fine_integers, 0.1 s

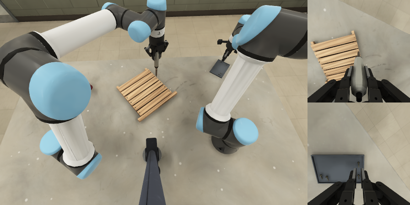R 632 -555 56, 0 0 -100, 77 -64 0, 10. L 504 -51 233, 1 -1 -100, 38 -93 1, 27. Camera -97 -3 844, 45 -2 -89, -5 -100 0
63211,-55460,5550,28404,13373,5,1000,50417,-5135,23279,30686,6035,79,2661

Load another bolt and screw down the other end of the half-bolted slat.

63212,-55458,5251,28403,13375,6,1000,50315,-5127,23279,30674,6039,98,1679
